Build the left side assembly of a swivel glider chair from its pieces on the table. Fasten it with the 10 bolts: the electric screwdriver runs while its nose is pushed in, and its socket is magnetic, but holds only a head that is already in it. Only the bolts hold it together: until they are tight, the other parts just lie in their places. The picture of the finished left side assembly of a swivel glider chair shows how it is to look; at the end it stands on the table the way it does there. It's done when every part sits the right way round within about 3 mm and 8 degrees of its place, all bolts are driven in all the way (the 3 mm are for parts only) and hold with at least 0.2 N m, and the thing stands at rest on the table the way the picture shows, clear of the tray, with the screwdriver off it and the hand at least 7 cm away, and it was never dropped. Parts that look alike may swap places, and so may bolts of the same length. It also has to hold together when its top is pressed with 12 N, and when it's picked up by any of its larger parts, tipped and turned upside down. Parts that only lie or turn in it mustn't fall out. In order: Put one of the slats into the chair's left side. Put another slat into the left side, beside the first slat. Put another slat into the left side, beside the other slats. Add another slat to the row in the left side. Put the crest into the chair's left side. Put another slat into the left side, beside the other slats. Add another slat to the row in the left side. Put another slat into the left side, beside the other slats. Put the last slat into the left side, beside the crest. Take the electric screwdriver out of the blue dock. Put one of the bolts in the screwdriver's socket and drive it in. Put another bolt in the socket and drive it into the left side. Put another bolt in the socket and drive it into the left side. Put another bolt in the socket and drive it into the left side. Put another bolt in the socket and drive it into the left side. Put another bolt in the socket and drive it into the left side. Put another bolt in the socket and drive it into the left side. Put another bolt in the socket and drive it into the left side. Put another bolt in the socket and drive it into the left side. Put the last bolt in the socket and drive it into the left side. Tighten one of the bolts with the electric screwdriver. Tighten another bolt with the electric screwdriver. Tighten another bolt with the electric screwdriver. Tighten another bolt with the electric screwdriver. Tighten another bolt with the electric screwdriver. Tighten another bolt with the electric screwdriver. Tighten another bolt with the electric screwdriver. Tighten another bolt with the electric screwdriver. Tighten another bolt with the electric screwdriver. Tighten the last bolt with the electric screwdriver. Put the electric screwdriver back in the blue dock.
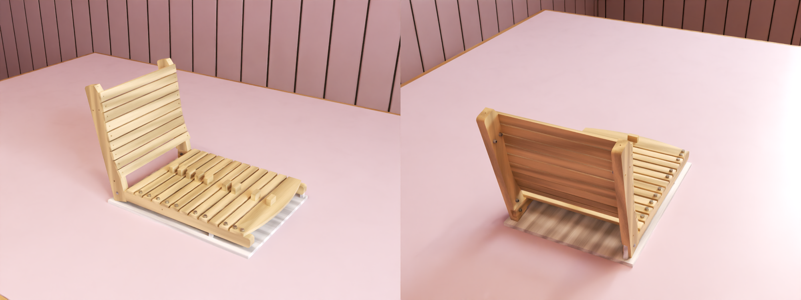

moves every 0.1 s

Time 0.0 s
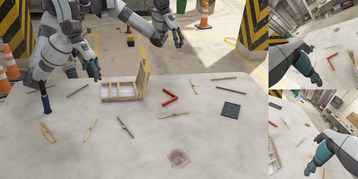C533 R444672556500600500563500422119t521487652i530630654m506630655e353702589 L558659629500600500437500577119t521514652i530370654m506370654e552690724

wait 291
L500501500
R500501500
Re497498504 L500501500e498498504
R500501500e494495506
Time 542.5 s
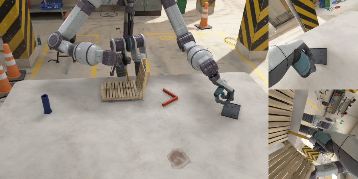C533 R502701644591527531462524590000t585617598i531559601m507550588e374675668 L633731565493598483400492496000t524450633i528435635m509445584e597685689

R480500503497500484500 L468498502495516508500
R480501503497501484500 L469498502495516508500
R483501503497501487500 L470498502495516508500
R490499502 L471499502495516508500e504506518
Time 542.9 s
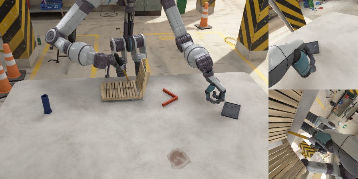C533 R495700646595508530469536588000t585617598i531559601m507550588e368672679 L619731567478595480404482520000t524450633i528435635m509445584e596690698

R495495501 L472499501495516508500
R497490501m500501494 L474500501495517508500
R497486502500500500500 L474500501495517508500
R496481501 L474498502495516508500
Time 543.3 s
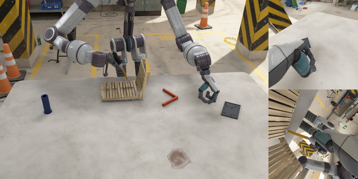C533 R493696646595506529470537588000t585617598i531559601m507550588e366670680 L606730567463591481414475544000t524450633i528435635m509445584e598692704

R498478494499501498500 L474497503495516508500
R500478481499503496500 L475497503495516508500
R504480470498504494500 L474500502495516508500
R507483464497505492500e513512491 L473501500495516508500
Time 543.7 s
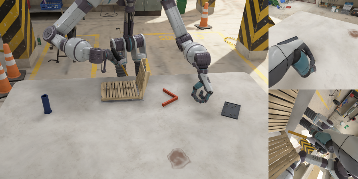C533 R493687639597502526476540588000t585617598i531559601m507550588e365669677 L594728569450585485430470565000t524450633i528435635m509445584e599693709

R509487461497506491500 L473501499496516508500
R508493461496506491500 L472501498496516508500t501497498
R507495461496507490500 L471498498495516508500
R508497461496507490500 L470499499495516509500
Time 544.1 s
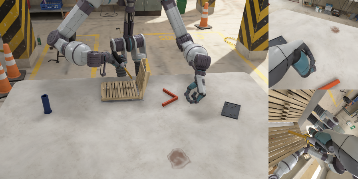C533 R496682622598489518489548587000t585617598i531559601m507550588e373676673 L581728569439579494451469581000t524450633i528435635m509445584e599693709

R509497462496507491500 L470500499495516509500
R511497461496507492500 L471499498495516508500
R512498462497507492500 L471500498495516508500
R512500465498506493500e524515490 L470500498495516508500
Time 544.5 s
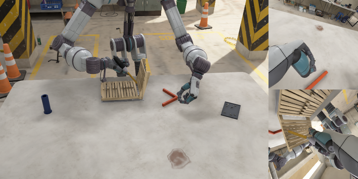C533 R500681606597477511502553585000t585617598i531559601m507550588e382682668 L570727569431572503473470591000t524451633i528435635m509445584e597693705

R511502469498504496500 L470500499495516508500
R511504473499503498500 L469497499495516508500
R510505479499502499500 L467497499496516508500
R509509487 L464498500496516508500e498492482
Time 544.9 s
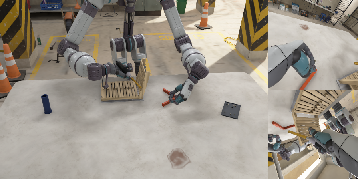C533 R505682592595471507510554584000t585617598i531559601m507550588e391686662 L554726569425564517502476597000t524451633i528435635m509445584e594692699

R506508493 L462498500495516507500e501490481
L463496500495516507500
L459497501496516508500i500502499
R499500501500501501500 L457496500496515507500
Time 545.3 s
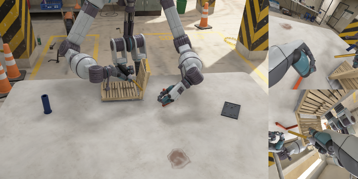C533 R507684591595471507511554583000t585617598i531559601m507550588e393687660 L537725570424557531528485595000t524451633i528435635m509445584e590689691

L460495500496512506500
L466494501498508504500
R501499500 L473494504499505502500
L481493505
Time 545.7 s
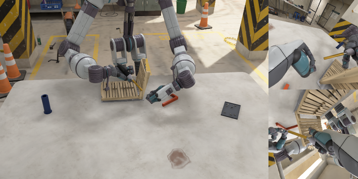C533 R507684590595471506511554583000t585617598i531559601m507550588e392687661 L522722571426554540541490591000t524451633i528435635m509445584e583689685

L488494505
L494495503
L497497502
L498499502
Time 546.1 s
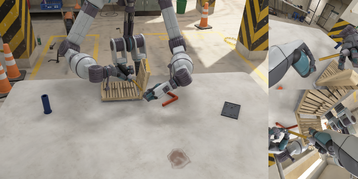C533 R507684591595471506511554583000t585617598i531559601m507550588e392687661 L518720573426554540541491591000t524451633i528435635m509445584e582690687

hold
L499499501
hold
L500500500
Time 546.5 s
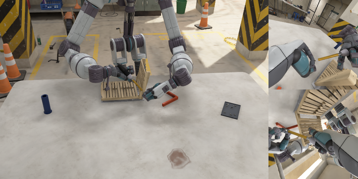C533 R507684591595471506511554583000t585617598i531559601m507550588e392687661 L518720573426554540541491591000t524451633i528435635m509445584e582690687

hold
hold
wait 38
L500499500499501501500
L499496501498502503500
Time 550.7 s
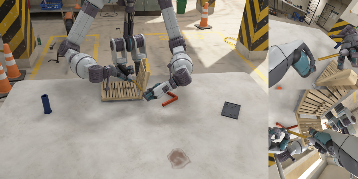C533 R507684591595471506511554583000t585617598i531559601m507550588e392687661 L518720573426554540542491590000t524451633i528435635m509445584e582690687

L498493502498502503500
L498495502498502502500
L498497502
hold
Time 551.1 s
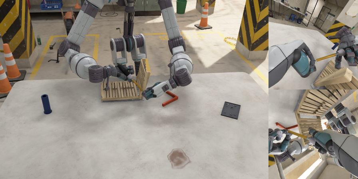C533 R507684591595471506511554583000t585617598i531559601m507550588e392687661 L517718574425553540545495589000t524451633i528435635m509445584e581690687

L498498501
L498498502
L498498502
L498498501
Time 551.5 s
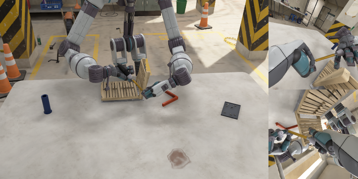C533 R507684591595471506511554583000t584617598i531559601m507549588e392687661 L516717574425553540544495589000t524450633i528435635m509445584e581691687

L497498500
L498499501
L499500502
L499501501
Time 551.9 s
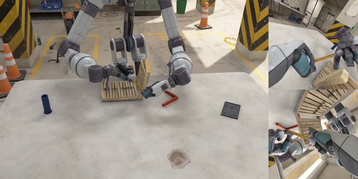C533 R507684591596471506511554583000t584617598i531559601m507549588e392686661 L516717575425553540545495589000t524450633i528435635m509445584e581691688

L498501501500500499500
L499500500499500498500
L500499500498500496500
L499498500495500491500
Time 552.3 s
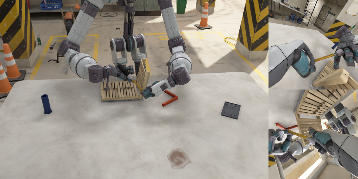C533 R507684590596471506511554583000t584617598i531559601m507549588e392686661 L515717575427555540544495589000t524450633i528435635m509445584e581691688

L499497501494499488500
L498495501493499487500
L498494501493500489500
L498495501496500492500
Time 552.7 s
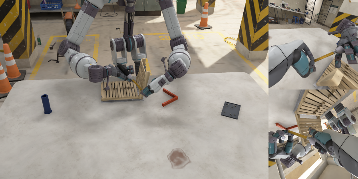C533 R507684591596471506511554583000t584617598i531559601m507549588e392686661 L516717574437570534543496590000t523450633i528435635m509445584e585690689

L498496502498500496500
L498496502t502496498i501504499m500500499
Li501504498m500500497
L498497500t503495497i501505497
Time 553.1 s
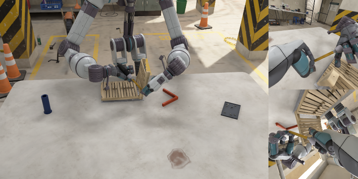C533 R507684591596472506511554583000t584618598i531559601m507549587e392686661 L516716575440574531543496590000t523450633i528434636m509445583e586690690

L498498500m500499497
hold
Lt502496498m500499498
Lt502498499i501504498m500500501
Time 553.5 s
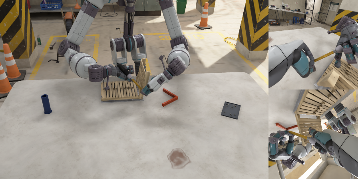C533 R507684591596472506511554583000t584618598i531559601m507549587e392686661 L515716575440574531543496590000t523450632i528435635m509444580e586690690

Lm500501502
Lm500501503
hold
Lt502497499m500500502
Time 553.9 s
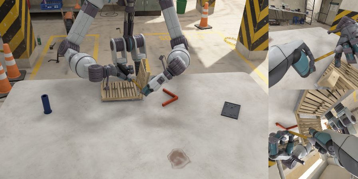C533 R507684591596472506511554583000t584618598i531559601m507549587e392686661 L515716575440574531543496590000t523450632i528435636m509445582e586690690

L500499500m500500499
L501500499t502498499
L503501498i500503498m500500499
L503502498t502499500i500502499m500500501
